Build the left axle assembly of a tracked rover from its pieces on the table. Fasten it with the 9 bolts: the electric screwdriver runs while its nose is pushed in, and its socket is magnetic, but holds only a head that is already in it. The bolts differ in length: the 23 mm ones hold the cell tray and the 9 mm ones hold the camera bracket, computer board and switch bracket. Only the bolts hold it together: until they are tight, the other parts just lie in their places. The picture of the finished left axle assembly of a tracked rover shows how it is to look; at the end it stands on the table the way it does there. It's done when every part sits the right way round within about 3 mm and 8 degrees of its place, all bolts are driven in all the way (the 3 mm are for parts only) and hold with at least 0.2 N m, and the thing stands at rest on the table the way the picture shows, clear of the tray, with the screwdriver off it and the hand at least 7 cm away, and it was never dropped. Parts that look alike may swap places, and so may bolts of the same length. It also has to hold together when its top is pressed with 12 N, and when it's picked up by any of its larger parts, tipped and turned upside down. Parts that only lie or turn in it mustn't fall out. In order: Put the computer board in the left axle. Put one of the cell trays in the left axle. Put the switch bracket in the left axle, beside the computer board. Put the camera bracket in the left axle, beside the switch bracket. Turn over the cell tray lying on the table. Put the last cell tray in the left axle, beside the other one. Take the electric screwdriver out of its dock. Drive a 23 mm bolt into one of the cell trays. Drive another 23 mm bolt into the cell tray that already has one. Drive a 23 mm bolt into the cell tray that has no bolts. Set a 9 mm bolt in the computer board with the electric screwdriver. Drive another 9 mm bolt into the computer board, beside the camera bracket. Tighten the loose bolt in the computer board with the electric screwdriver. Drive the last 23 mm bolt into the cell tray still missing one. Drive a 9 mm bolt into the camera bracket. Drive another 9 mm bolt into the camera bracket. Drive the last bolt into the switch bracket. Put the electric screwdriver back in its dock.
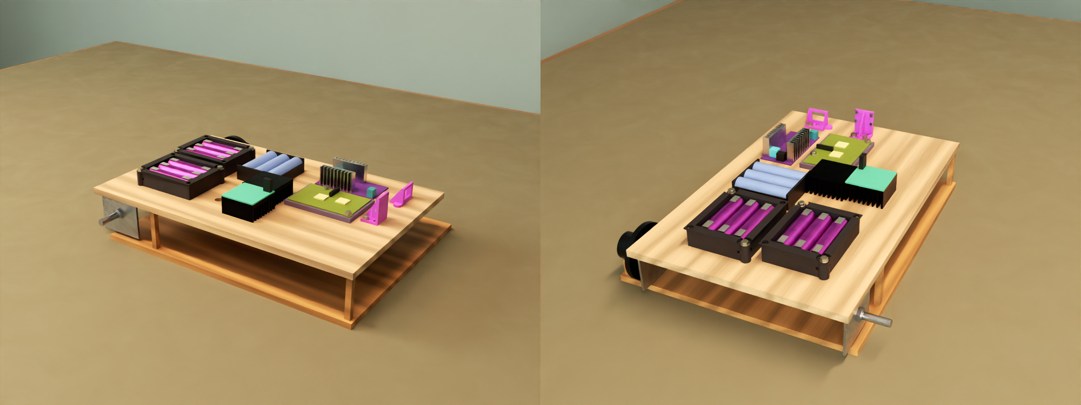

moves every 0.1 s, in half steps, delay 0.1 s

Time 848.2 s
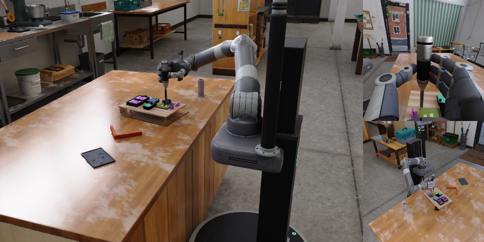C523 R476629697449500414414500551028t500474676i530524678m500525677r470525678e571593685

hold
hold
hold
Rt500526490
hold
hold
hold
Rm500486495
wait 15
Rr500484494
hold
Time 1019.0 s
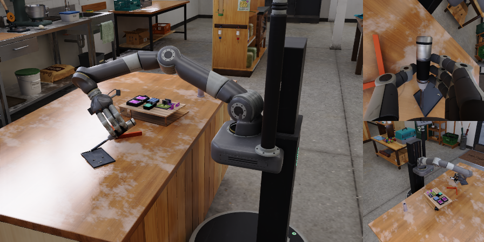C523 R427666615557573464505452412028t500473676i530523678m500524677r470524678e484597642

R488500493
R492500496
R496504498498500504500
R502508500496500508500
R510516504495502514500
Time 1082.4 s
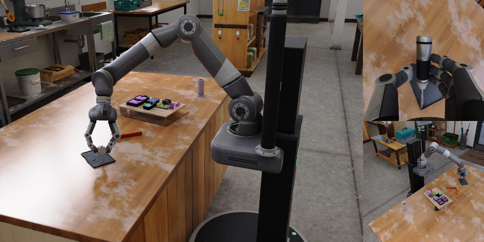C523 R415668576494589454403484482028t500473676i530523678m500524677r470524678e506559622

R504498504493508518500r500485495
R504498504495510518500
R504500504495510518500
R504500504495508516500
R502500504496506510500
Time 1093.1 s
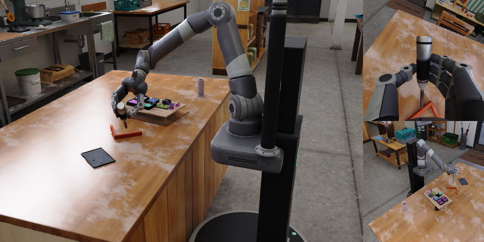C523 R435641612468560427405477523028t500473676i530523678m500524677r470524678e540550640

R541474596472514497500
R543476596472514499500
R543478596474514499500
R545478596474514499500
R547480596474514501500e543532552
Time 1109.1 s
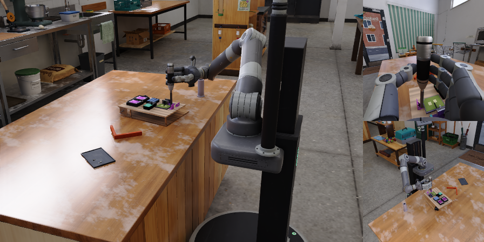C523 R484634703426492433433506574027t500473676i530524678m500524677r470524678e580585679

R499498488508500502500
R502502494
R500502500
hold
hold
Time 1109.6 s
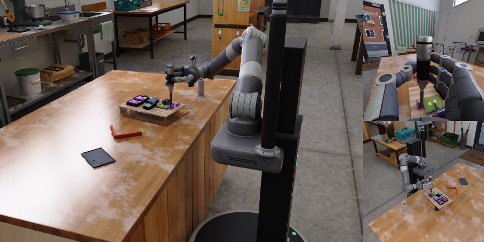C523 R484635701426495433433503574027t500473676i530524678m500524677r470524678e581583678

hold
hold
hold
hold
R500500498
hold
R500500500
hold
hold
hold
hold
hold
hold
hold
hold
hold
hold
hold
hold
hold
hold
hold
hold
hold
hold
hold
hold
Rm500486495
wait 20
R500498498
R502494498
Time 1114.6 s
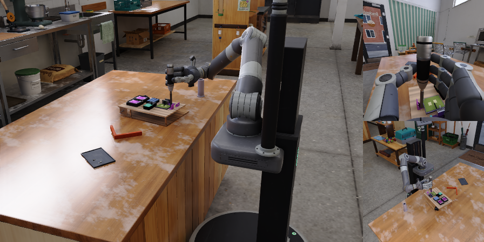C523 R484635701426495433433503574027t500473676i530524678m500524677r470524678e580583678

R502494498
hold
R500500500
R500504500
hold
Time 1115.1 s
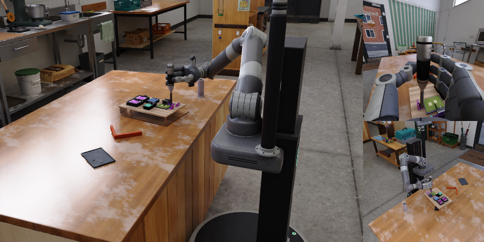C523 R484634701426495433433503574027t500473676i530524678m500524677r470524678e581583678

hold
hold
hold
hold
hold
hold
hold
hold
hold
hold
hold
hold
R500500498
hold
R500498500
hold
hold
hold
Rt500526490
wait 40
R500496500
R500494500
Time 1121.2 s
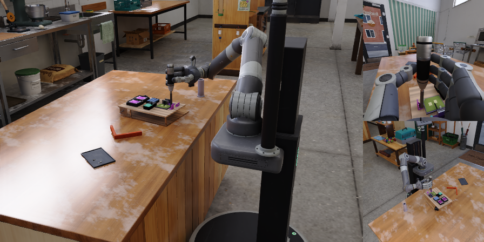C523 R484634700426495433433503574027t500473676i530524678m500524677r470524678e581583678

R500494500
hold
R500500500
R500504500
hold
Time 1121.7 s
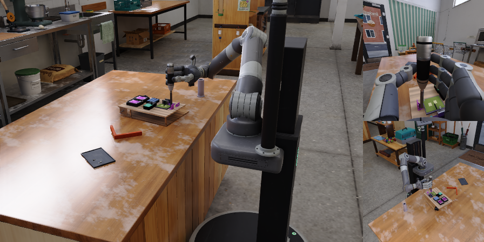C523 R484634701426495433433503574027t500473676i530524678m500524677r470524678e581582678

hold
hold
R500498500
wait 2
R500500498
hold
R500500500
hold
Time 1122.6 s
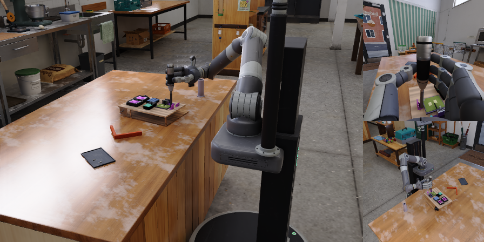C523 R484634701426495433433503574027t500473676i530524678m500524677r470524678e581583678

hold
hold
hold
hold
R500500500
R500502500
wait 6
R500500498
hold
R502498500
hold
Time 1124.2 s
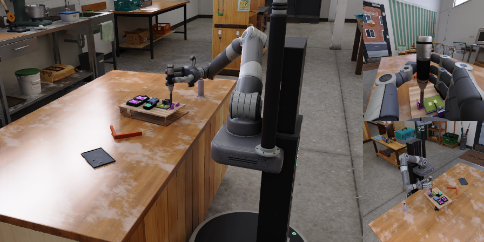C523 R484635701426495433433503574027t500473676i530523678m500524677r470524678e581583678

hold
Rr500484494
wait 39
R500500500
hold
R498504500500500498500
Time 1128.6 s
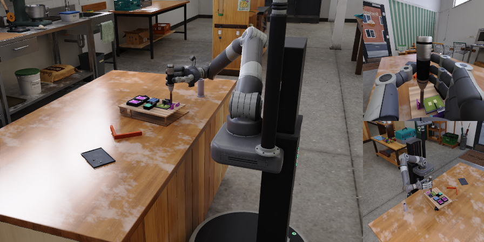C523 R484635701426494433433503574027t500473676i530523678m500524677r470524678e581583678

hold
R500508498
R502510498r500485495
hold
R502508500
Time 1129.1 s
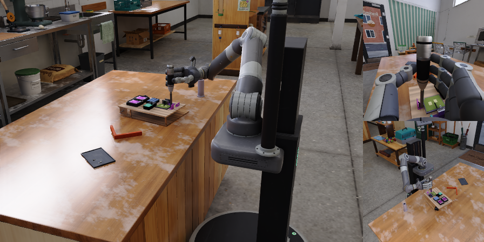C523 R484635701426494433433503574027t500473676i530523678m500524677r470524678e581583678

hold
hold
R500506500
hold
R500506502
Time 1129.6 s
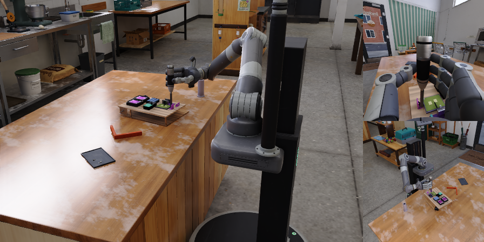C523 R484636701426494433433503574027t500473676i530523678m500524677r470524678e581584678

hold
hold
hold
hold
R500508498
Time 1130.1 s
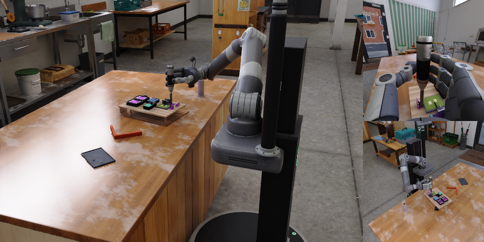C523 R484636701426494433433503574027t500473676i530523678m500524677r470524678e580584679

hold
R502508500
hold
hold
hold
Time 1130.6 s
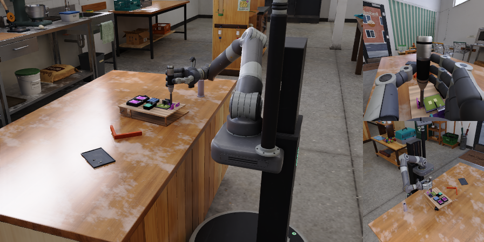C523 R484636701426494433433503574027t500473676i530523678m500524677r470524678e581584679

hold
hold
hold
hold
R500508500
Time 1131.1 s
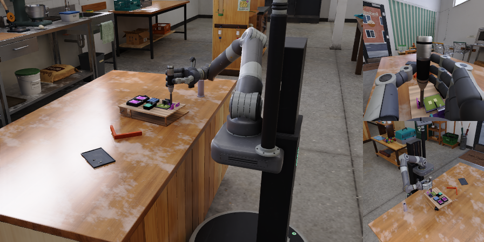C523 R484636701426494433433503574027t500473676i530523678m500524677r470524678e581584679

hold
hold
hold
hold
hold
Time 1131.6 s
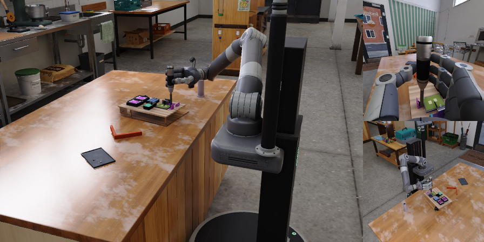C523 R484636701426494433433503574027t500473676i530523678m500524677r470524678e580584679

R502508498
R500508500t500525491i500483494r500483494
Ri500484494r500484494
Rt500526490
hold
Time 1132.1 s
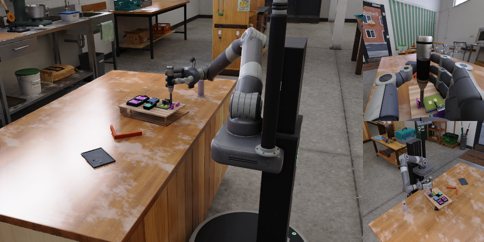C523 R484636701426494433433503574028t500473676i530524678m500524677r470524678e580584679

hold
hold
hold
hold
hold
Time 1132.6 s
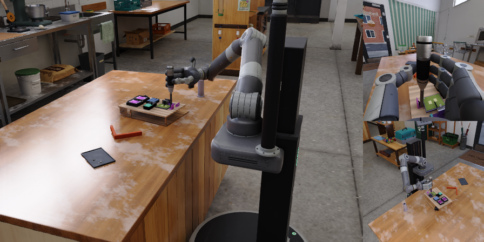C523 R484636701426494433433503574028t500473676i530523678m500524677r470524678e580584679

hold
hold
R502506500
R502500500
R502494500
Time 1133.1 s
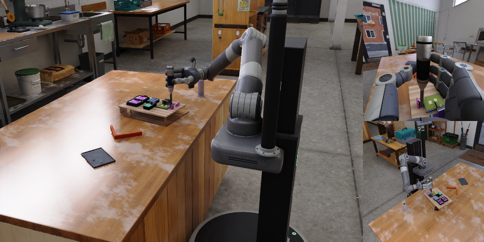C523 R484636701426494433433503574028t500473676i530523678m500524677r470524678e580584679

R502488500
R502484500
R500478498
R500482498i500485495
R500490500
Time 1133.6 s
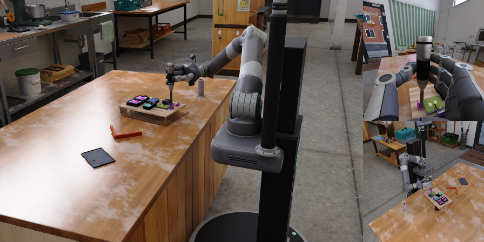C523 R484633701426495433433503574027t500473676i530523678m500524677r470524677e581582677

hold
hold
hold
hold
hold
hold
hold
hold
hold
hold
hold
hold
hold
hold
hold
hold
hold
hold
hold
hold
hold
hold
hold
hold
hold
Rr500485495
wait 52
R500494500
R498488498
R496478496
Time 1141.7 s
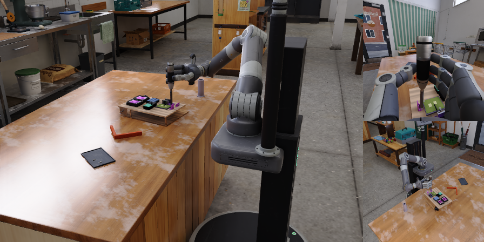C523 R484632701426495433433503574027t500473676i530523678m500524677r470524678e581581677

R489474486500496500500t500527489i500486495
R481478471500490500500m500487496
R466488450500484502500
R455502430500480502500
R448510420500476500500
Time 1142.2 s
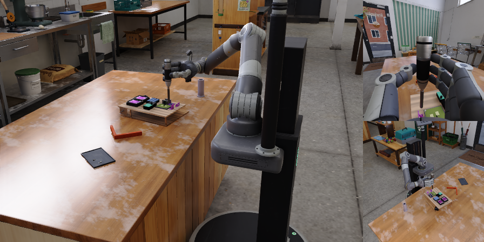C523 R480627694431495428428503569027t500473676i530523678m500524677r470524678e578578675

R446512418500474500500
R448512416500474500500
R448514416502476500500
R448514416502476500500
R448514414500474500500
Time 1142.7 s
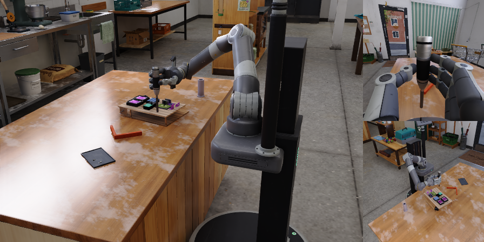C523 R465630671450495414414502550027t500473676i530523678m500524677r470524678e565580678

R448516414500474500500
R448516416500476500500
R446512416502476500500
R446510415502476500500
R444510415500476500500
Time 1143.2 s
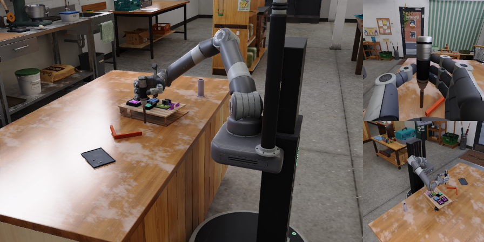C523 R451635647472495404404502527027t500473676i530523678m500524677r470524678e547585680

R444510417500476500500
R444510417502474500500
R446510416502476502500
R448512416500476502500
R450512414500476500500
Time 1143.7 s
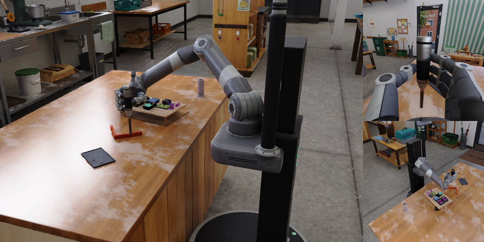C523 R436638624497496400400502503027t500473676i530523678m500524677r470524677e524593677

R448512412500476500500
R446512413500476500500
R446512413500476500500
R446514413500476500500
R448514416500478502500
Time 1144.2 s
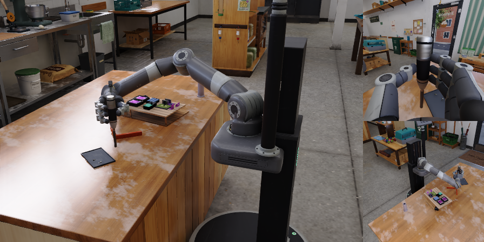C523 R422642600522496403402502478027t500473676i530523678m500524677r470524677e499607666

R450512424500480502500
R461508440500484500500
R476504461500492500500
R489500483500496500500
R498498496
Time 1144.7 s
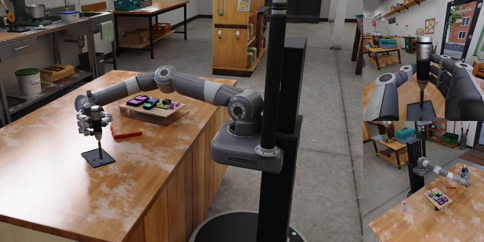C523 R411645581539497408408501461027t500473676i530523678m500524677r470524677e480621648

hold
R502498500500502500500
hold
hold
hold
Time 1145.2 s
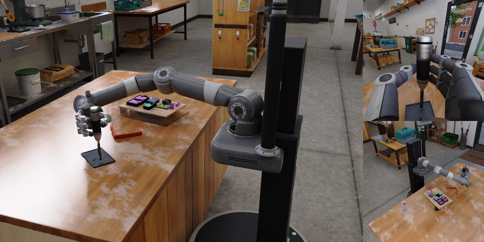C523 R410645581539497408408502461027t500473676i530523678m500524677r470524677e479621647

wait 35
Ri500486496
hold
hold
hold
hold
hold
R500494500
R502490502
R502482502
R500476502
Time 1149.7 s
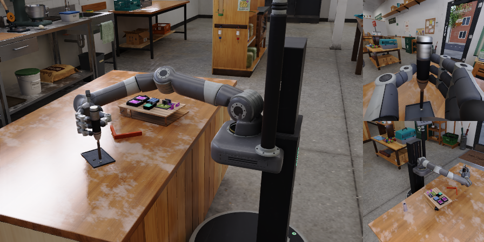C523 R410645581539497408408502461027t500473676i530524678m500524677r470524677e480620647

R498486500500498500500
R498502502500496502500
R498512502500494502500
R500516502
R502510500502498500500
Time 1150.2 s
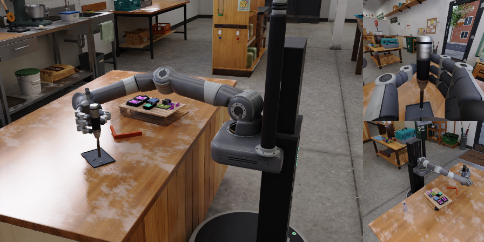C523 R410643581541498409409501459027t500473676i530524678m500524677r470524677e478621646

hold
R500498500
hold
Ri500485495
hold
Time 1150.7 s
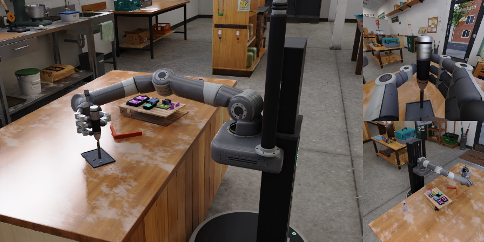C523 R410645581542498409409501458027t500473676i530524678m500524677r470524677e478622645

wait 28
R502500500
R502506500498500500500
R502510500
R500512500
R500508500
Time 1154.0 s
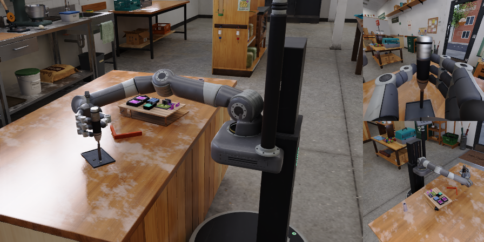C523 R410647581542498409409501458027t500473676i530524678m500524677r470524677e478623645

R500506502498502500500
R498502506498504500500
R496502510500506500500
R495504512502508500500
R495500512500510500500
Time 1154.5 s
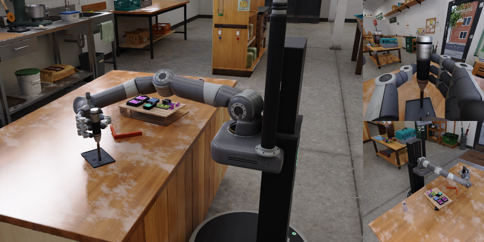C523 R410648583539497408408501461027t500473676i530524678m500524677r470524677e479624647

R497498514500512500500
R495498518500514500500
R493498522500516500500
R491498524500518500500
R491496524500520500500
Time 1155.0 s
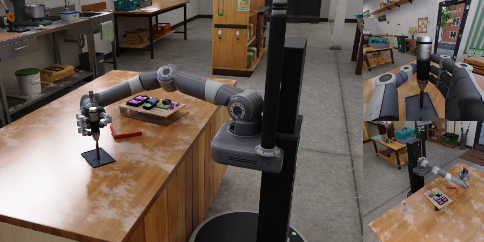C523 R407648588527497404404501473027t500473676i530524678m500524677r470524677e483620653

R491496524500520500500
R491496524500520500500
R491498524500518500500
R491498524500518500500r500486495
R491498524500520500500
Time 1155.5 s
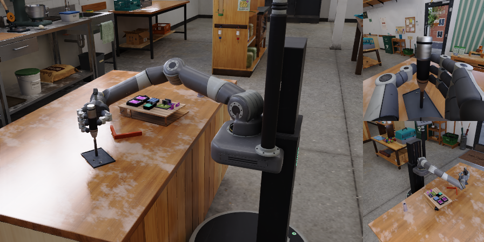C523 R404648594509497400400501491027t500473676i530524678m500524677r470524677e490615660

R493498524500520500500
R493498524500518500500
R491498522500518500500
R489498523500520500500
R491498524500520500500
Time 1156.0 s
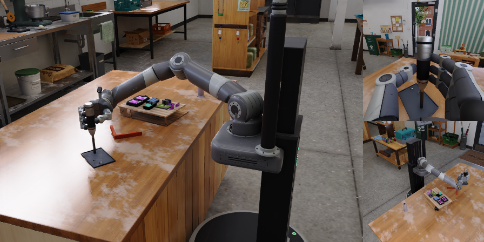C523 R401648601491497400400501509027t500473676i530524678m500524677r470524677e498610666

R493500522500516500500
R493498516500514500500
R495498512500512500500
R497500512500510500500
R498500510500508500500
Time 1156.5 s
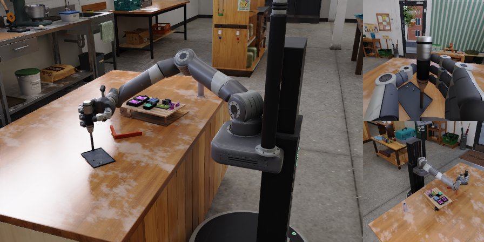C523 R399648606477497403403501523027t500473676i530524678m500524677r470524677e504606670

R498496508500506500500
R500490502500504500500
R502488498
R502484498
R500484500502498500500
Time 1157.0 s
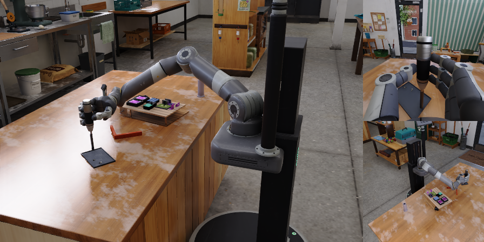C523 R399647607473497404404501527027t500473676i530524678m500524677r470524677e506604671

R500488496504494502500
R502494490506488502500
R501498484512478503500
R503498482516472505500
R507498482516470507500
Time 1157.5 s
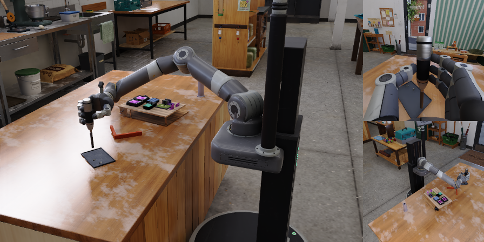C523 R399645605485504401401497515027t500473676i530524678m500524677r470524677e502603668

R511500483516470507500
R513502485516468509500
R517502485517468511500
R519502485517468511500
R523502487517468511500
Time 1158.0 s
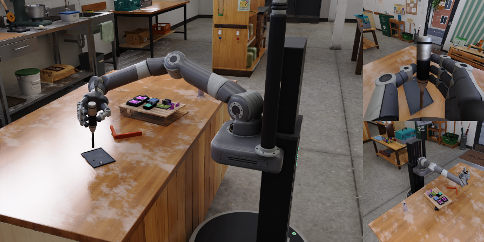C523 R404646600513520403402489485027t500473676i530524678m500524677r470524677e492606659

R524504491515468513500
R526504497513468515500
R528506499513468515500
R528506501513468515500
R528506503511468517500
